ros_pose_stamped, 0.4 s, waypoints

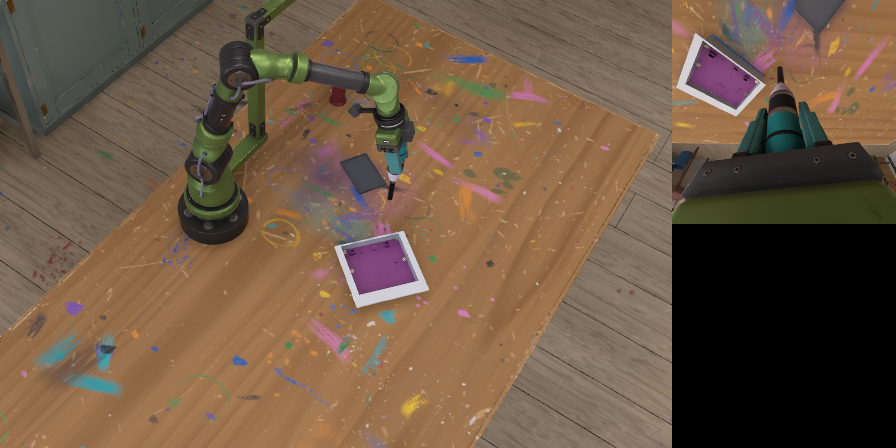R 349 251 223, 26 7 -96, -27 96 -1, 41. Camera 841 -889 1657, -29 51 -81, 83 56 6
pose: {position: {x: 0.3486, y: 0.2511, z: 0.2231}, orientation: {x: -0.134, y: 0.982, z: 0.015, w: 0.134}}
gripper: {position: 0.0412}

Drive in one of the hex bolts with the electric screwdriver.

pose: {position: {x: 0.3709, y: 0.2349, z: 0.2046}, orientation: {x: -0.020, y: 0.991, z: 0.001, w: 0.129}}
gripper: {position: 0.0312}
